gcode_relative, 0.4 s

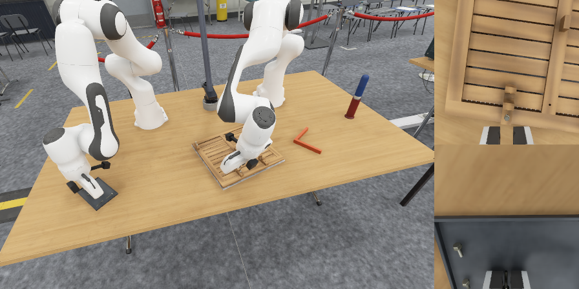R 499 -601 778, 0 -1 -100, 78 62 0, 7. L 585 -5 844, -30 -13 -95, -39 92 0, 12. Camera 1155 -205 1467, -74 14 -65, 23 97 -5

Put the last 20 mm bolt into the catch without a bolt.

T1 G91 G1 X0.0 Y-0.2 Z-1.6 A0.0 B0.0 C0.0 S8.6
